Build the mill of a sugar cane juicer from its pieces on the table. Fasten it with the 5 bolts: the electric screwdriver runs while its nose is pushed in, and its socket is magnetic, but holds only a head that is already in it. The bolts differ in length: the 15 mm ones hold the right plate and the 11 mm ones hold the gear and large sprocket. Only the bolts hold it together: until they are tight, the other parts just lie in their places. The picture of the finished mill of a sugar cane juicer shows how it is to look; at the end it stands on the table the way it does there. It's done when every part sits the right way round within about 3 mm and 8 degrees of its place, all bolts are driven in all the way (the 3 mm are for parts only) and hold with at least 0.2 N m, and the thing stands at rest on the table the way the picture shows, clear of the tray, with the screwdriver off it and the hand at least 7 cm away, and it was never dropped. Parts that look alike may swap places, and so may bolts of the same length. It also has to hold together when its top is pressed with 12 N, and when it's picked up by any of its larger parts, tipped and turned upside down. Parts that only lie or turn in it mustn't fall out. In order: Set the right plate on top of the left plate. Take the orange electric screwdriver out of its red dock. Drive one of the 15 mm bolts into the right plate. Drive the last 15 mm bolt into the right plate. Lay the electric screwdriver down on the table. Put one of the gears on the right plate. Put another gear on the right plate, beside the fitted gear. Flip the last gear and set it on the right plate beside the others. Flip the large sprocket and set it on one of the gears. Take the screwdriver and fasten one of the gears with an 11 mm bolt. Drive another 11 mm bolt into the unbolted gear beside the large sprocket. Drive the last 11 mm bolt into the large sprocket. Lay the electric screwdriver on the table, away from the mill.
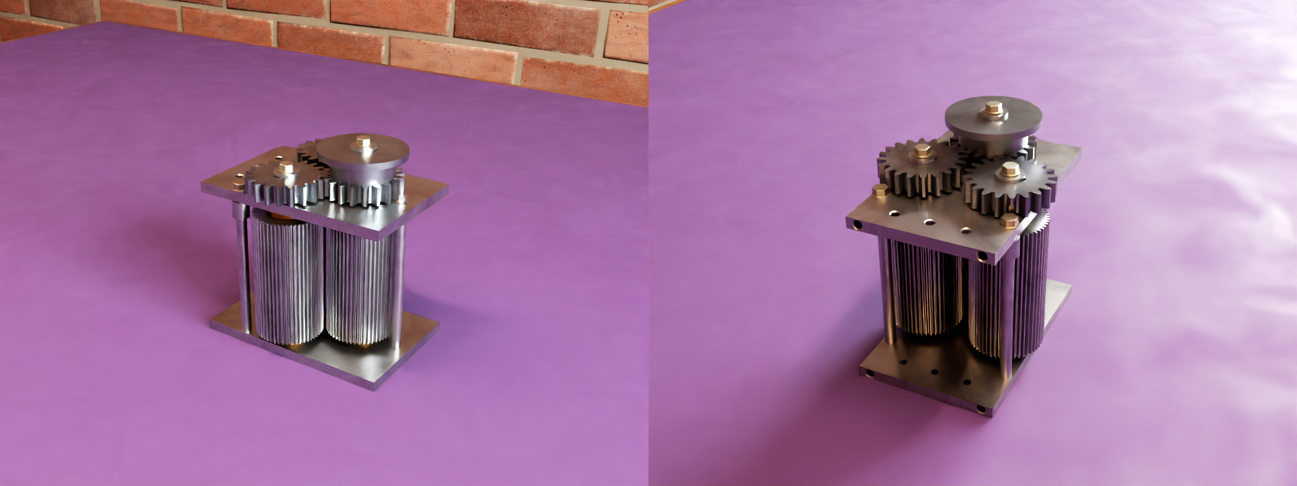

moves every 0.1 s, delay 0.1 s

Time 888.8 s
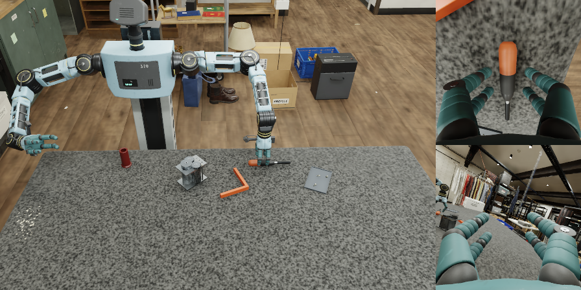C540 R328731518583470454445464425059t519462631i519537631m481537631r481463630e278711613 L546783558501600501493499600051t519533632i519466631m481466631r481533631e531696627

L499505500
L499509500
L499511500
L499512500
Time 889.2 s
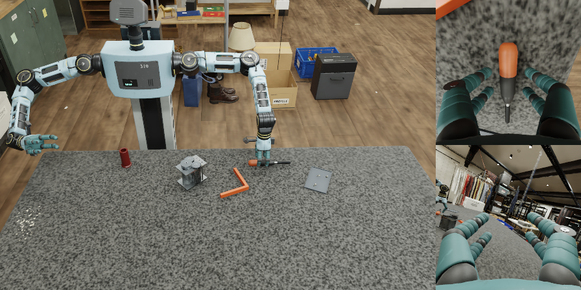C540 R328731518583470454445464425059t519462631i519537631m481537631r481463630e278711613 L546785558501600501493499600051t519533632i519466631m481466631r481533631e531697627

L499511500500500500500
L499509500
L499506500
hold
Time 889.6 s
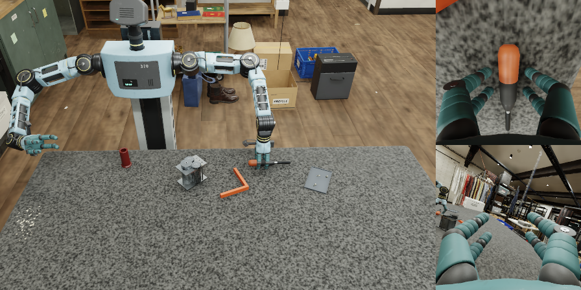C540 R328731518583470454445464425059t519462631i519537631m481537631r481463630e278711613 L546789558501600501493499600051t519533632i519466631m481466631r481533631e531698625

hold
hold
L500499501
hold
hold
hold
hold
hold
hold
hold
hold
hold
hold
hold
hold
hold
hold
hold
hold
hold
hold
hold
hold
hold
hold
hold
hold
L500499500
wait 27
Lt500495500i500505500m500505500r500495500
hold
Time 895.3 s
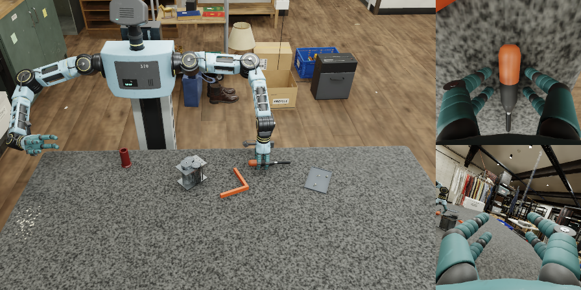C540 R328731518583470454445464425059t519462631i519537631m481537631r481463630e278711613 L546789558501600501493499600051t519533632i519466631m481466631r481533631e531699625

Lt500494500i500505500m500505500r500495500
Lt500494500i500505500m500505500r500495500
Lt500494500i500505500m500505500r500495500
Lt500494500i500505500m500505500r500495500
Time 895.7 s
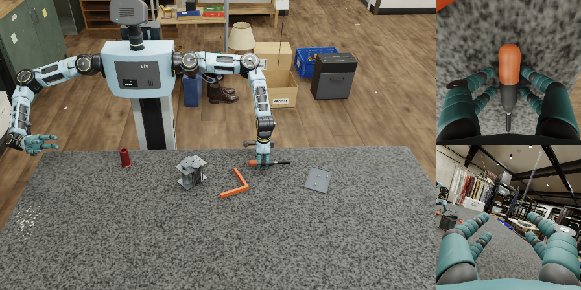C540 R328731518583470454445464425059t519462631i519537631m481537631r481463630e278711613 L546789558501600501493499600039t519527632i519471631m481471631r481528631e531699625

Lt500494500i500505500m500505500r500495500
Lt500499500i500505500m500505500r500494500
Lt500500499i500505500m500505500r500495500
Li500501500m500501500r500498500
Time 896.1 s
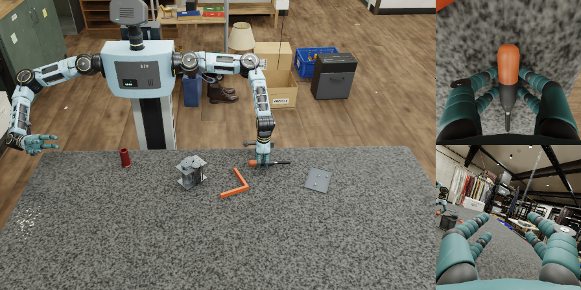C540 R328731518583470454445464425059t519462631i519537631m481537631r481463630e278711613 L546789558501600501494499600029t519522632i519477631m481477631r481523631e531699625

Lt500487496i500513495m500514495r500486495
Lt500478492i500527488m500527488r500472487
Lt500472487i500536480m500537480r500462479
Lt500474488
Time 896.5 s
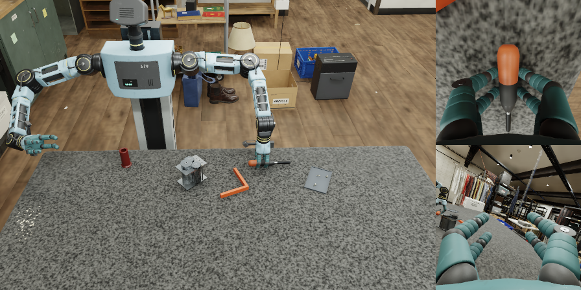C540 R328731518583470454445464425059t519462631i519537631m481537631r481463630e278711613 L546789558501600501493499600025t519520631i519479631m481479631r481521631e531699625

Li500536480r500464480
hold
hold
hold
hold
hold
Lm500536480
hold
hold
hold
Lt500476489
hold
hold
hold
hold
hold
hold
hold
Li500537480
hold
Lt500476490
hold
hold
hold
hold
hold
hold
hold
hold
hold
Li500537479
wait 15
Lm500536479
hold
hold
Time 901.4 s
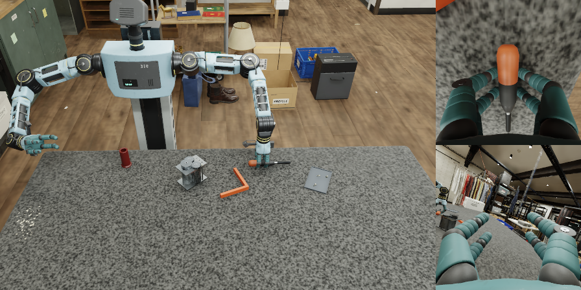C540 R328731518583470454445464425059t519462631i519537631m481537631r481463630e278711613 L546789558501600501493499600024t519520630i519479631m481480631r481520631e531699625

Lm500536480
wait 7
Lt500476491
L499496501
L500492500
L500485500t500476490
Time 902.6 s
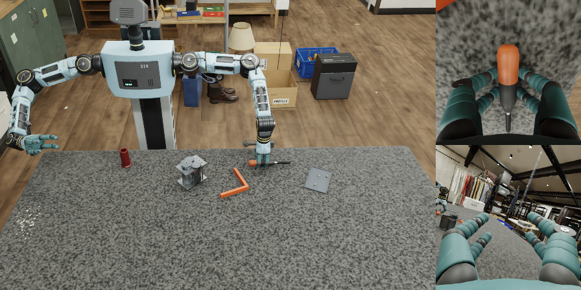C540 R328731518583470454445464425059t519462631i519537631m481537631r481463630e278711613 L546789558501600501493499600024t519520631i519479631m481480631r481520631e531699625

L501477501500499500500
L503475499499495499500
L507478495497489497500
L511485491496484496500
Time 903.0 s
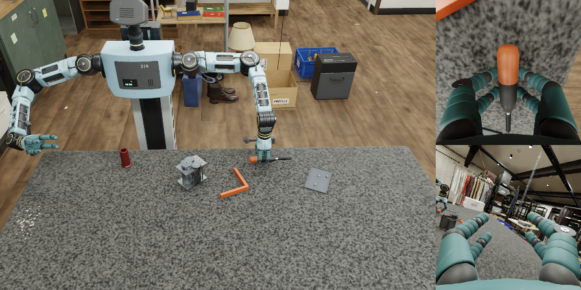C540 R328731518583470454445464425059t519462631i519537631m481537631r481463630e278711613 L546782557501600500490500600024t519520631i519479631m481480631r481520631e531697627

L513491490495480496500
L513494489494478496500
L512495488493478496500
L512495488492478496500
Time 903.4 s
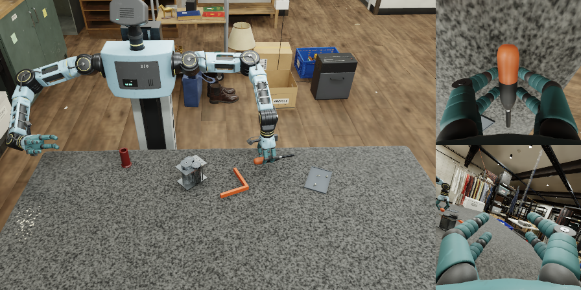C540 R329731518583470454445464425059t519462631i519537631m481537631r481463630e278711613 L551780554506600496468506595024t519520631i519479631m481480631r481519630e531696627

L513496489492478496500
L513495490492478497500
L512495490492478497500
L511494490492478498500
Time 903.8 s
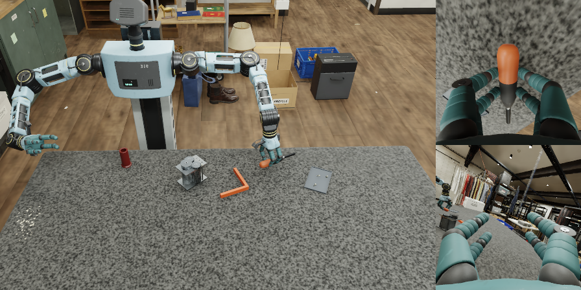C540 R328731518583470454445464425059t519462631i519537631m481537631r481463630e278711613 L556778550512599489445516582024t519520631i519479631m481480631r481519630e531697626

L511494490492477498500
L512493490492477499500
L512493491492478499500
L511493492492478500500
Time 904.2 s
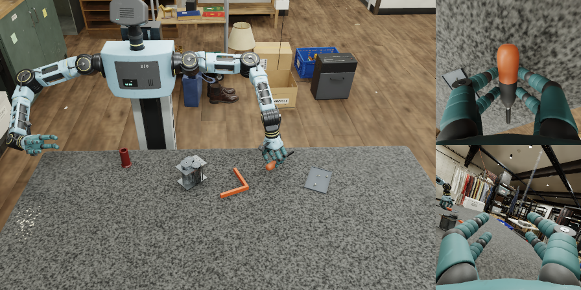C540 R328731518583470454445464425059t519462631i519537631m481537631r481463630e278711613 L560777546517597484426523563024t519520631i519479631m481480631r481519630e531698625

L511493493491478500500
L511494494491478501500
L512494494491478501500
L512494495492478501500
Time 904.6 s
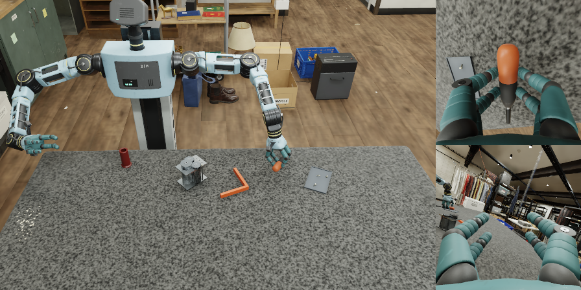C540 R328731518583470454445464425059t519462631i519537631m481537631r481463630e278711613 L564775543521596479412528539024t519520631i519479631m481480631r481519630e531698624

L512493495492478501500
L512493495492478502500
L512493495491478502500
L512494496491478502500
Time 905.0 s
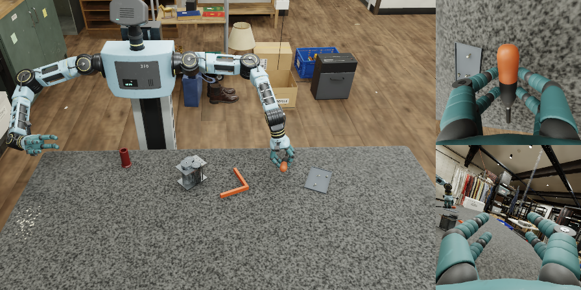C540 R328731518583470454445464425059t519462631i519537631m481537631r481463630e278711613 L569774541525594476404528508024t519520631i519479631m481480631r481519630e531699623

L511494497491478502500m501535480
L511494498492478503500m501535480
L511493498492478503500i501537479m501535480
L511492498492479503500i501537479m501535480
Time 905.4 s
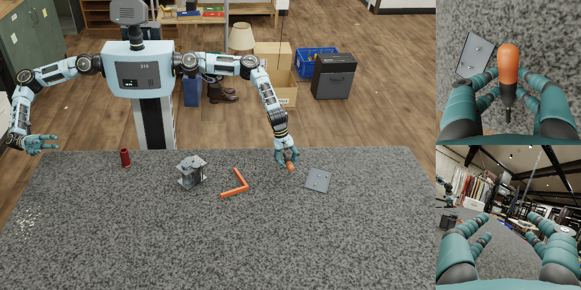C540 R329731518583470454445464425059t519462631i519537631m481537631r481463630e278711613 L572772540528592474404524484024t519520631i519479631m481480631r481519630e531699623

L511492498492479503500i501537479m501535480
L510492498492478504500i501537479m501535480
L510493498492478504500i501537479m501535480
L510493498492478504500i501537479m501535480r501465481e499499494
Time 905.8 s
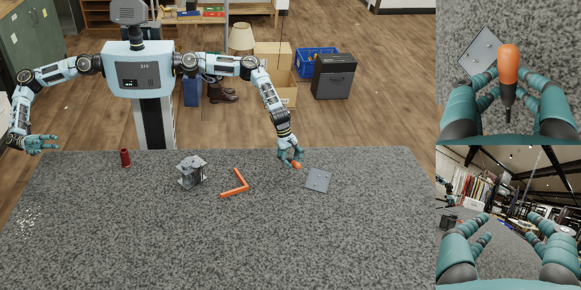C540 R329731518583470454445464425059t519462631i519537631m481537631r481463630e278711613 L576770539531591473411518458024t519520631i519479631m481480631r481519630e530700622

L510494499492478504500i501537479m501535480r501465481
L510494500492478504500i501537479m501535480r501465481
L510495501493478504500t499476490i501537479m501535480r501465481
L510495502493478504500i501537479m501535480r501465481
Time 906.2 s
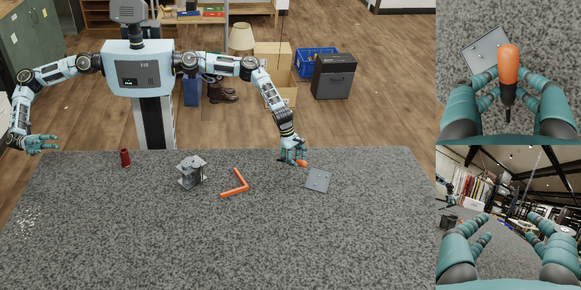C540 R329731518583470454445464425059t519462631i519537631m481537631r481463630e278711613 L579769538533590473424508435024t519520631i519479631m481480631r481519630e530700620

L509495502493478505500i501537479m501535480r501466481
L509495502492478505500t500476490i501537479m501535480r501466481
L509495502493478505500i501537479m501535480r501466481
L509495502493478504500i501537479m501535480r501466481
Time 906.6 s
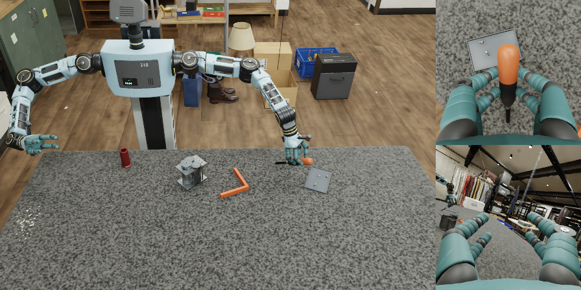C540 R329731518583470454445464425059t519462631i519537631m481537631r481463630e278711613 L583768538535590474444498417024t518520631i519479631m481480631r481519630e530701619

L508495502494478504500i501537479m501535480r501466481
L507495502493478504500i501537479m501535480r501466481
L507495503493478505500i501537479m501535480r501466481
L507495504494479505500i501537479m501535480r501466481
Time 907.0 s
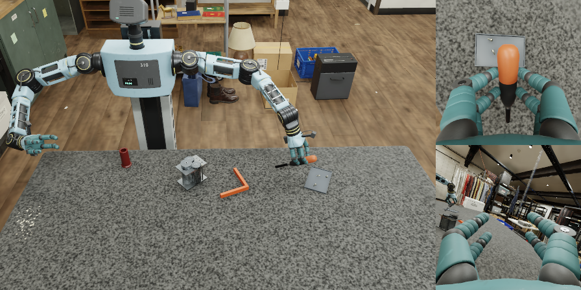C540 R329731518583470454445464425059t519462631i519537631m481537631r481463630e278711613 L586767538537590476467488406024t518520631i519479631m481480631r481519630e530702617

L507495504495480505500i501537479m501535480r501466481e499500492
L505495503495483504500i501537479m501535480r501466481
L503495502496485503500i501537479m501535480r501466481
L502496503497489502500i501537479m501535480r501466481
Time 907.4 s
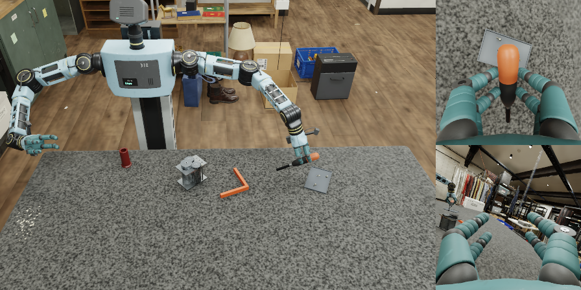C540 R329731518583470454445464425059t519462631i519537631m481537631r481463630e278711613 L588766539537591479492480402024t518520631i519479631m481480631r481519630e529702614

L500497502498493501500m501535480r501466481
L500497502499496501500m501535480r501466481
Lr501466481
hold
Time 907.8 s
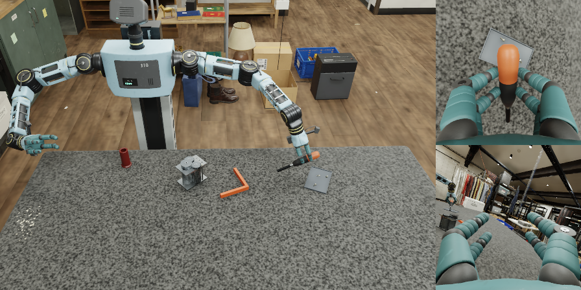C540 R329731518583470454445464425059t519462631i519537631m481537631r481463630e278711613 L589766539537591480499479402024t518520631i519479631m481480631r481519630e529702614

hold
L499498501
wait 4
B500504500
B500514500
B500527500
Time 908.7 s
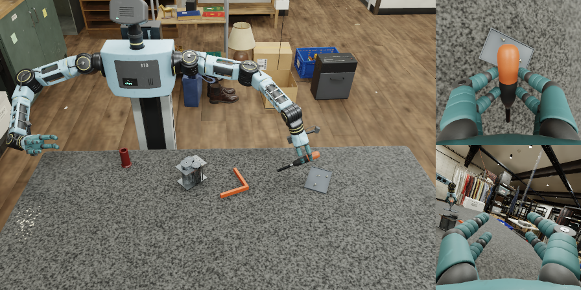C540 R329731518583470454445464425059t519462631i519537631m481537631r481463630e280711613 L589765539537591480499479402024t518520631i519479631m481480631r481519630e531702614

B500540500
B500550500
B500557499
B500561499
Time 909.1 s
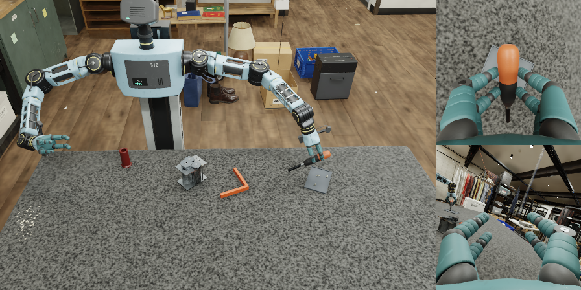C540 R347731518583470454445464425059t519462631i519537631m481537631r481463630e300711613 L607765539537591480499479402024t518520631i519479631m481480631r481519630e550702614

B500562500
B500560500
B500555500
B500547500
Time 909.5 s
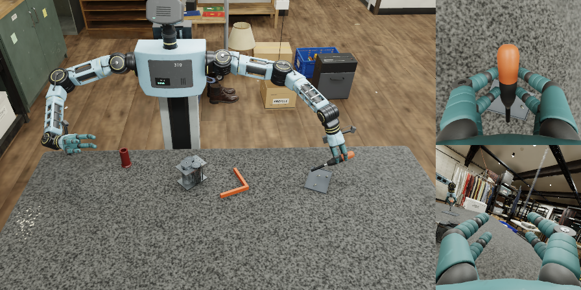C540 R369731518583470454445464425059t519462631i519537631m481537631r481463630e319711613 L629766539537591480499479402024t518520631i519479631m481480631r481519630e569702614

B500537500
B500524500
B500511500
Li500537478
